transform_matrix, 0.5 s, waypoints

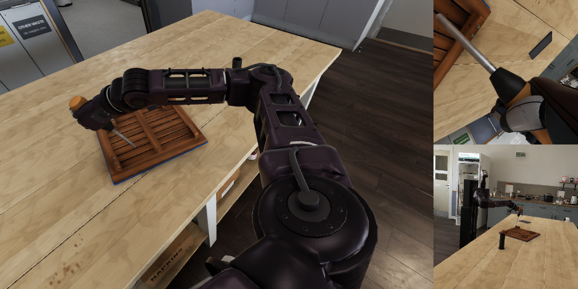R 608 -167 951, 97 -3 -23, -9 87 -48, 0, tips 31 51 88, 17 29 67, 5 25 65, -7 21 62, -18 23 63. Base. Head -51 50. Camera 100 -62 1300, 41 -50 -77, -77 -63 0
matrix: -0.209 -0.089 0.974 0.608 -0.490 0.871 -0.026 -0.167 -0.846 -0.483 -0.226 0.951; gripper: 0.000; thumb: 0.031 0.051 0.088; index: 0.017 0.029 0.067; middle: 0.005 0.025 0.065; ring: -0.007 0.021 0.062; little: -0.018 0.023 0.063
base: 0.000 0.000 0.000
head: -0.886 0.873

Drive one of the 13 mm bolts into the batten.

matrix: -0.318 -0.263 0.911 0.621 -0.831 0.539 -0.135 -0.233 -0.456 -0.800 -0.390 0.876; thumb: 0.028 0.060 0.082; index: 0.017 0.036 0.043; middle: 0.004 0.039 0.047; ring: -0.009 0.035 0.042; little: -0.020 0.035 0.036
